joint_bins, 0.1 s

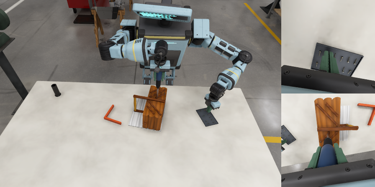R joints 125 19 -82 102 103 -99 85, 428 -33 1080, 0 0 -100, 1 -100 0, 34. L joints 77 66 -76 112 68 -77 158, 415 345 786, 1 0 -100, 93 36 0, 2. Torso joints 432. Base. Camera 1283 -98 1823, -70 -4 -71, -5 100 0

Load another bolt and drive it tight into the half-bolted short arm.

128 128 128 128 128 128 128 1 128 128 128 129 128 128 128 0 128 128 128 128
